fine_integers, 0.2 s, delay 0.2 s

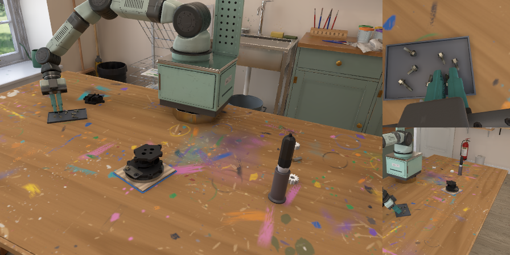R 283 -485 24, 39 47 -79, 77 -64 0, 11. Camera 1057 463 545, -80 -37 -47, -43 90 3
28255,-48493,2422,-24746,-11606,-8520,1065

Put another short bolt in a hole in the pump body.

29402,-45656,4570,-25182,-11806,-7801,0
